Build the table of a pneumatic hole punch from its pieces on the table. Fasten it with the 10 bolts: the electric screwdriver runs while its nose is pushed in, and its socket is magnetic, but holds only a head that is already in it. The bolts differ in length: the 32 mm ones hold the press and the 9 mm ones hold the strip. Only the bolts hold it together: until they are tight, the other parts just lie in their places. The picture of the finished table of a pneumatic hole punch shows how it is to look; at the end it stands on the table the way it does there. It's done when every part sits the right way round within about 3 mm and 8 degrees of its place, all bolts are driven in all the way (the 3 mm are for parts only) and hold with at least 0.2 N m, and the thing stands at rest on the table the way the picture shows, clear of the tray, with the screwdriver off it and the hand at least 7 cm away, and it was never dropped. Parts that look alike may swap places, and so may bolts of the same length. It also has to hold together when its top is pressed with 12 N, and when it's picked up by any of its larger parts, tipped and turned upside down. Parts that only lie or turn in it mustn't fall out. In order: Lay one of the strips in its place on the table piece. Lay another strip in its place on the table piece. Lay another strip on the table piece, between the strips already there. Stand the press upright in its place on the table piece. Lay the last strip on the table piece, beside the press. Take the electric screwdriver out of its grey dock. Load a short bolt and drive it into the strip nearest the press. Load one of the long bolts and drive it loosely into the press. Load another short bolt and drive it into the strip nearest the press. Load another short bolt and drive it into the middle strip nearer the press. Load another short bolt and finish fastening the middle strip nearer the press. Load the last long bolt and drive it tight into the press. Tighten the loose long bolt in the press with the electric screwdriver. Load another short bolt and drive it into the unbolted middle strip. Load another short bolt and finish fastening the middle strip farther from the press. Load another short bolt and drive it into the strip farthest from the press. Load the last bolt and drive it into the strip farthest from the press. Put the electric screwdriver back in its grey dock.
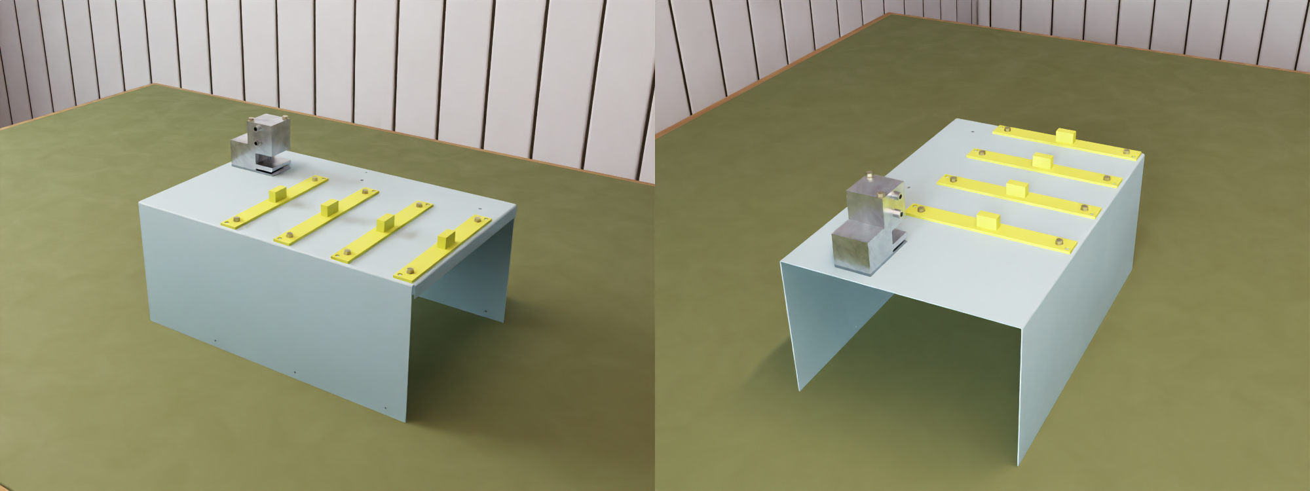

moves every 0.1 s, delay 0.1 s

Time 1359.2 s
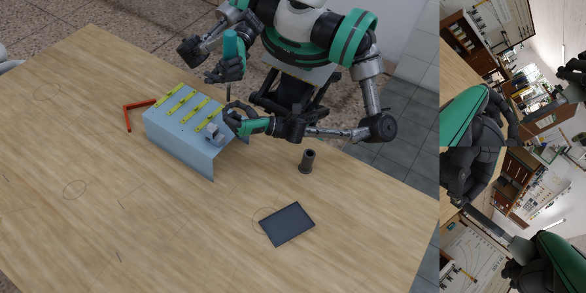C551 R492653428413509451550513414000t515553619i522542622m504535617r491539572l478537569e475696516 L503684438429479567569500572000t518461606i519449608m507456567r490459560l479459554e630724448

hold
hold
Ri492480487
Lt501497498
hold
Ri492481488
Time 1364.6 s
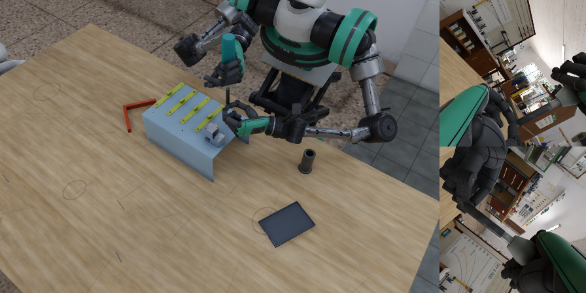C551 R492655428416509446554513417000t515554619i522541622m504535617r491539572l478537569e472697520 L503684438429479567569500572000t518461606i519449608m507456567r490459560l479459554e630724448

R500498502
hold
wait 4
Ri493483489 Lt500498499
hold
hold
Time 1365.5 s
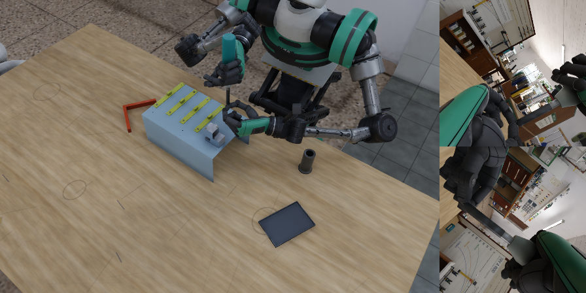C551 R492655428414509449551513415000t515554619i522541622m504535617r491539572l478537569e473696519 L503684438429479567569500572000t518461606i519448608m507456567r490459560l479459554e631724448

hold
Lt500497499
hold
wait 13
Ri493483490
Rt510521487
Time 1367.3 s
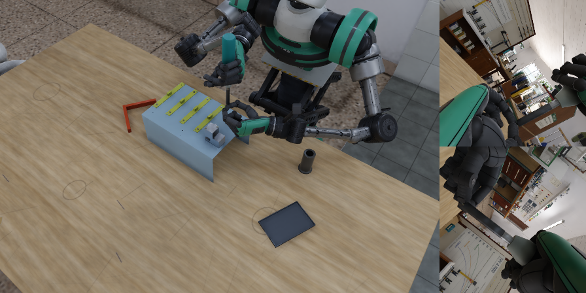C551 R492655428414509449551513415000t515554619i522542622m504535617r491539572l478537569e473696519 L503684438429479567569500572000t518461606i519448608m507456567r490459560l479459554e631724448

Ri493482489
Rt510520487i492480487
hold
Ri492482488
Ri493483489
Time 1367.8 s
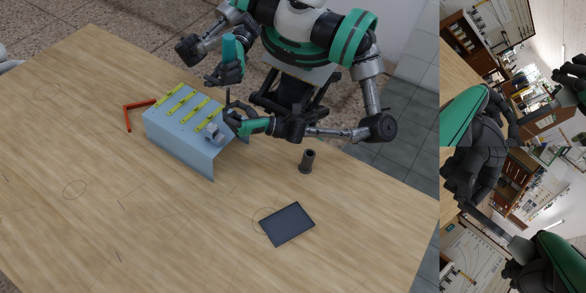C551 R492655428414509449551513415000t515554619i522541622m504535617r491539572l478537569e473696519 L503684438429479567569500572000t518461606i519448608m507456567r490459560l479459554e631724448

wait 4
Lt500498499m500500501l500501501
Lr500500501
L500500501
L500502501
Ri493484490 L501503501
L501505500m500500501
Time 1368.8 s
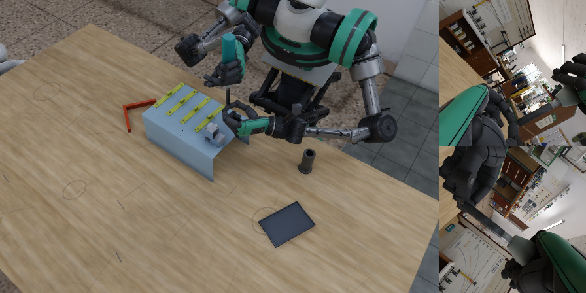C551 R492655428414509449551513415000t515554619i522541622m504535617r491539572l478537569e473696519 L503684438429479567569500572000t518461606i519448608m507456568r490459561l479460555e630724448

L501506500l500500501
L501506500
L500505501r500500501
Ri493483489 L500503501
hold
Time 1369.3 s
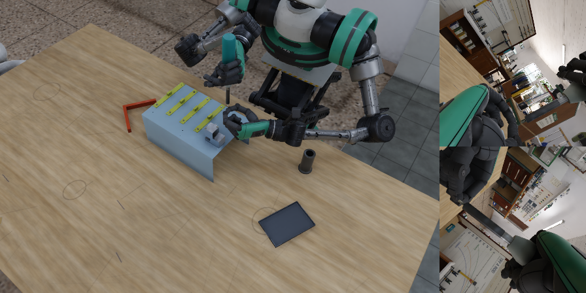C551 R492655428414509449552513415000t515554619i522542622m504535617r491539572l478537569e473696519 L504688438429479567569500572000t518460606i519449607m507456569r490459561l478460556e630726450

hold
hold
hold
Ri493484490
hold
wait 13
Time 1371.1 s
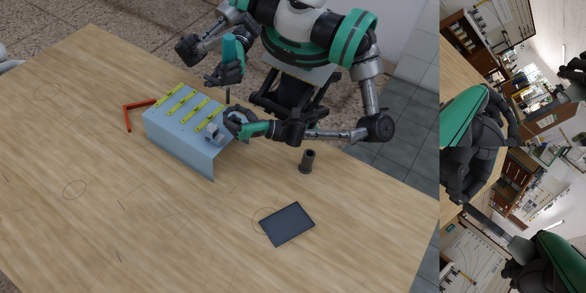C551 R492655428414509449552513415000t515554618i522542622m504535617r491539572l478537569e473696519 L504688438429479567569500572000t518460606i519449607m507456569r490459561l478460556e630727450

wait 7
L500500501t500500499i500499500m499500502r500501501l500500501
Lt499502500i499496500r500500502l501501502
Lt499503500i499494500m500500502l501501503
L501500500m500500502r500500502
Lm500500502r500500502l500500502
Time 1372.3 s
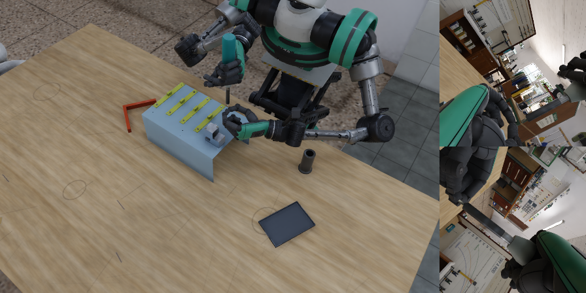C551 R492655428414509449552513415000t515554618i522542622m504535617r491539572l478537569e473696519 L504688438429479567569500572000t518461606i519447607m506456570r490459563l479461557e630727451

Lt500503500i499497500m500500502
L500500501m500500502r500501501
Li500498500m500500502r500501501
L499501501
L500501500
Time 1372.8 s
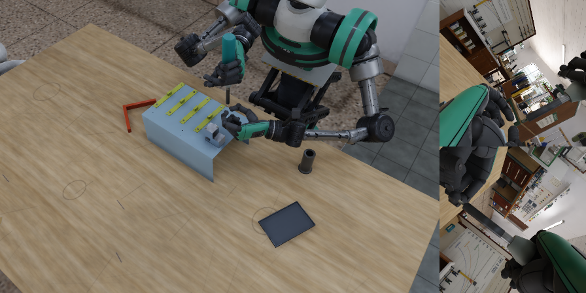C551 R492655428414509449552513415000t515554618i522542622m504535617r491539572l478537569e473696519 L504688438429479567569500572001t517465606i518441607m506456574r490460566l479461559e630727451

Rt509520488 L503502498
R500500502502499499500 L507503495
R497503506505497499500 L512504491
R493508513509493499500 L514503488
R486514524514488499500 L514502488
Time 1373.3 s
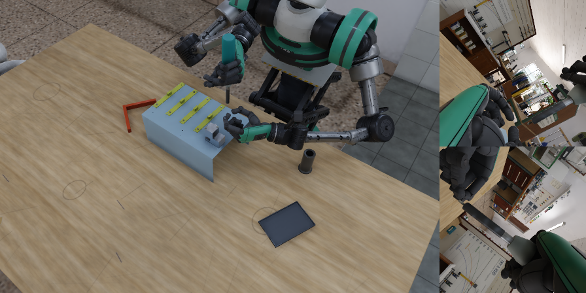C551 R492656429415510448553515417000t515554619i522542622m504535617r491539572l478537569e472696520 L506690436429479567569500572002t517465606i519441607m506456574r490460566l479461560e631728452

R481519532517483498500 L513500487
R479521535518482498500 L519499482
R481521533516482498500 L525499477
R484519530513482498500 L529500474e512497501
R485518529511482498500 L528500476
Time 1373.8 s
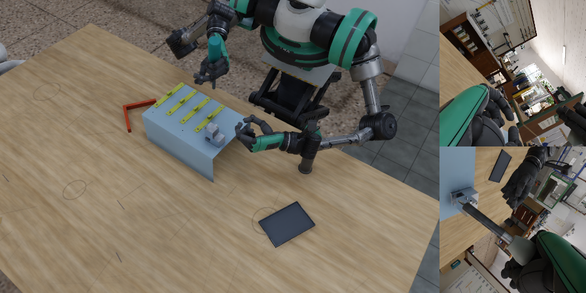C551 R484667444432527432573533441000t515554619i522542622m504535617r491539572l478537569e463701536 L515690427429479567569500573002t517465606i519441607m506456574r490460566l479461560e635729455

R484519529509482498500 L522500482
R482520530507482498500 L514499489
R482520531505481497500 L506499495
R482520530504480498500
R483519528502481498500
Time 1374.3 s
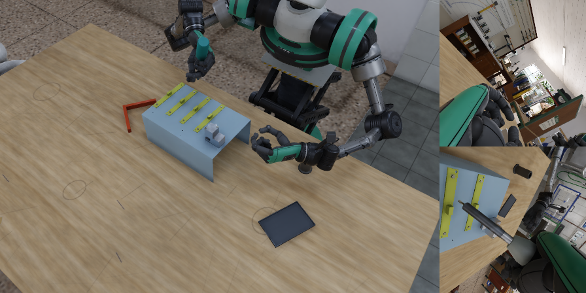C551 R478677457455538419587538469000t515554619i522542622m504535617r491539572l478537569e459707557 L524690418429479567569500573002t517465606i519441607m506456574r490460566l479461560e639728455

R484520526501482498500
R486522523500483499500
R488524519500485499500
R492522512501491499500
R496517505
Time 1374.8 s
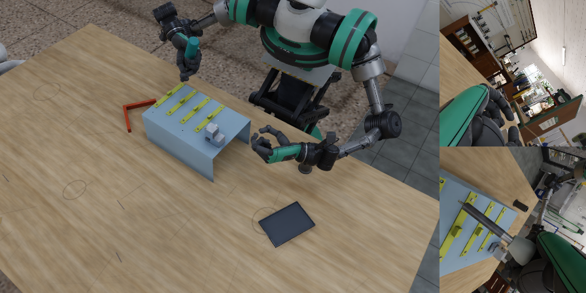C551 R471689471487538409593536502000t515554619i522542622m504535617r491539572l478537569e462715572 L524690418429479567569500572002t517465606i519441607m506456574r490460566l479461560e638728455

R500510501501499500500 L501499500
hold
R500499501501500500500
hold
hold
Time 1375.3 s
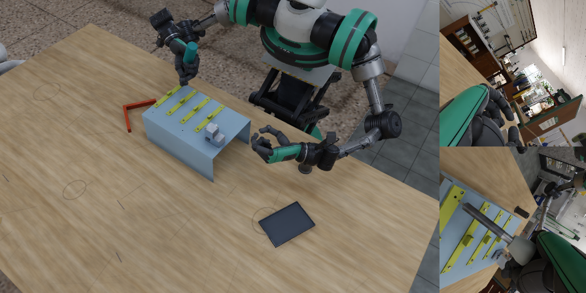C551 R470694472490538408593536505000t515554619i522542622m504535617r491539572l478537569e464717575 L525690418429479567569500572002t517465606i519441607m506456574r490460566l479461560e638728455

R501499500
hold
hold
hold
hold
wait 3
